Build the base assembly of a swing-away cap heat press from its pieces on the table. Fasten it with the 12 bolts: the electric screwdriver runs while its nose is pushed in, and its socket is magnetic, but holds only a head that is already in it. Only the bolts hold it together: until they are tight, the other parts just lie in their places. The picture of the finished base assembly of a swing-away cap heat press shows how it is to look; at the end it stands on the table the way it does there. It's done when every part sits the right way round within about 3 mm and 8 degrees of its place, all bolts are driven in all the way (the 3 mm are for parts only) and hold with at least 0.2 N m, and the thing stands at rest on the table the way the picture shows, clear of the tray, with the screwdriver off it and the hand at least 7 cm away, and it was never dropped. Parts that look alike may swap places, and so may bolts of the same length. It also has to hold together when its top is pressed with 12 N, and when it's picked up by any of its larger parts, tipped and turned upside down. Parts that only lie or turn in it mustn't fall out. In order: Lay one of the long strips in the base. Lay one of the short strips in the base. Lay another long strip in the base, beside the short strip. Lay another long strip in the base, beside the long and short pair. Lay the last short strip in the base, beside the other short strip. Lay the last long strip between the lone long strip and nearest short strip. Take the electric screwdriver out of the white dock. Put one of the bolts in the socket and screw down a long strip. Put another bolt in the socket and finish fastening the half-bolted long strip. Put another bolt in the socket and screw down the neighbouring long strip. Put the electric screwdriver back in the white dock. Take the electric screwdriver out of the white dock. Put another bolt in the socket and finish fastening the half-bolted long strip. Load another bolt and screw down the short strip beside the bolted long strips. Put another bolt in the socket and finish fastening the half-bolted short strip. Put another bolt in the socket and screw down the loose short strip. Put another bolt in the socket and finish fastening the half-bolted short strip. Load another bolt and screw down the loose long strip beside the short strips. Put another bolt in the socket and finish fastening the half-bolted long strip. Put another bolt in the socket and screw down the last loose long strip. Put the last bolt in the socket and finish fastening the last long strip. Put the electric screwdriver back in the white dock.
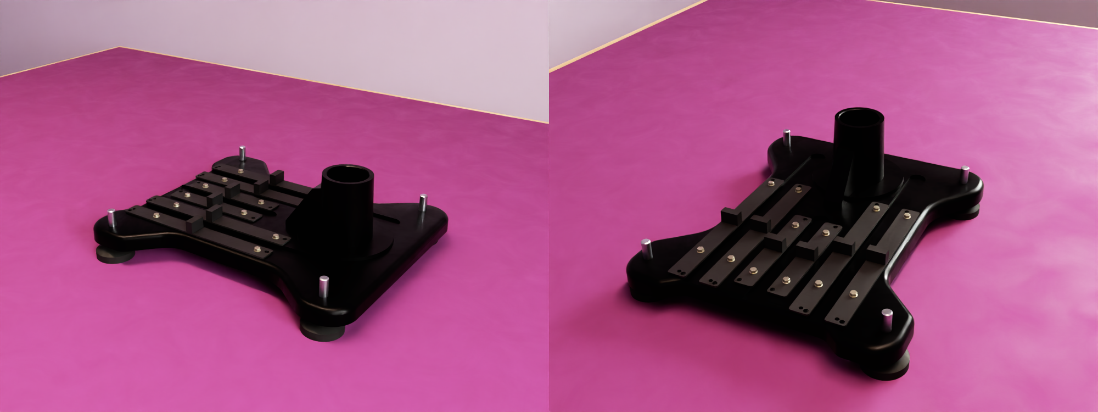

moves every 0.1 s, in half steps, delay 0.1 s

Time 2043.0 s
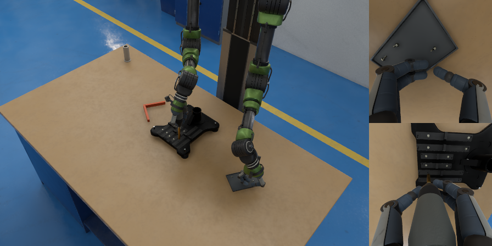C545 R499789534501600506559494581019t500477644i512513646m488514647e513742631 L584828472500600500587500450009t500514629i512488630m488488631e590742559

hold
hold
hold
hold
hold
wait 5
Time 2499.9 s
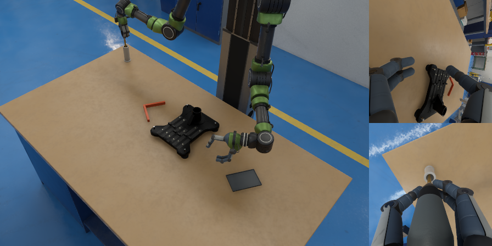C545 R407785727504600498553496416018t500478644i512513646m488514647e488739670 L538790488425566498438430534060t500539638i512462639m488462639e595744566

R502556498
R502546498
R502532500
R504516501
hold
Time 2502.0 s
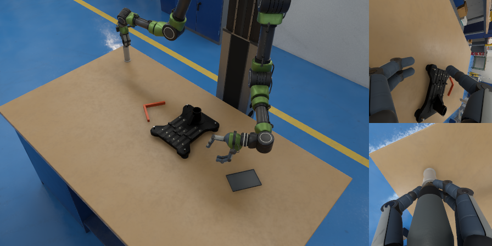C545 R407800727504600499553497416018t500478644i512513646m488514647e489740670 L538790488425566498438430534060t500539638i512462639m488462639e595744566

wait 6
R502498500t500521491i500486494m500481491
Rt500510497i500494498m500491497
Rt500499500i500501500m500501500
Rt500498500i500502500m500502500
Rt500497500i500503500m500503500
R502492500t500497499i500503499m500503499
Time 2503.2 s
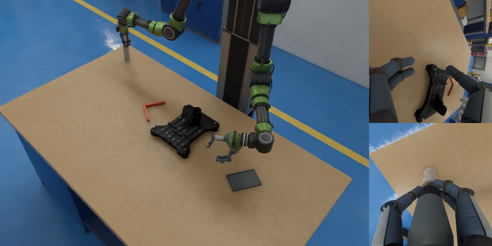C545 R407800727504600499553497416022t500476644i512515647m488517648e489740670 L538790488425566498438430534060t500539638i512462639m488462639e595744566

R502486500t500490501i500514500m500513499
R502476500t500479500i500523499m500522498
R502464500t500476501i500532498m500528498
R502450500t500485500i500519499m500518499
R502436500t500497500i500508500m500508500
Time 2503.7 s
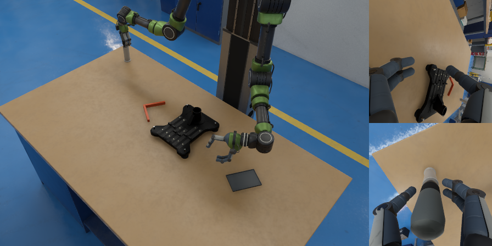C545 R407797727504600499553497416062t500458645i512536646m488537647e489740670 L538790488425566498438430534060t500539638i512462639m488462639e595744566

R502424498m500500501
R502418498
R504420499
R504426501m500499500
R504438503
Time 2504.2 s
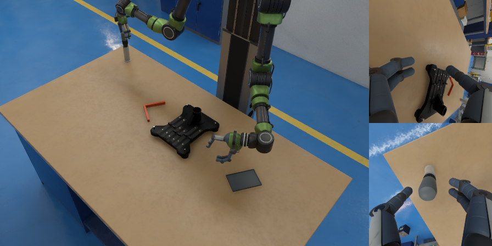C545 R407781727504600499553497416073t500454645i512544646m488545647e488739670 L538790488425566498438430534060t500539638i512462639m488462639e595744566

R502452502
R502470500
hold
R502494500
hold
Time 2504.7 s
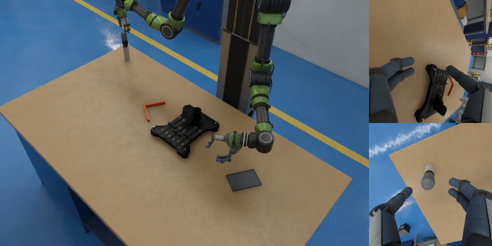C545 R407771727504600499553497416072t500455645i512544646m488544647e486739671 L538790488425566498438430534060t500539638i512462639m488462639e595744566

hold
hold
hold
hold
hold
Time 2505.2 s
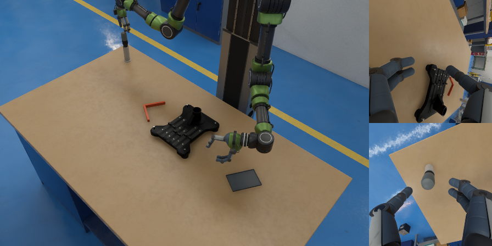C545 R407771727504600499553497416072t500455645i512544646m488544647e486738671 L538790488425566498438430534060t500539638i512462639m488462639e595744566

hold
hold
hold
hold
hold
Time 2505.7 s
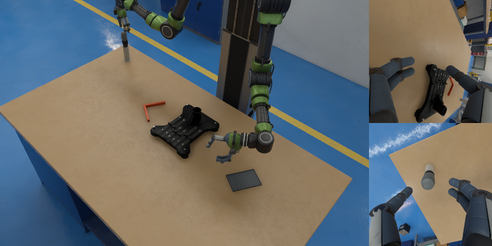C545 R407771727504600499553497416072t500455645i512544646m488544647e486738671 L538790488425566498438430534060t500539638i512462639m488462639e595744566

done
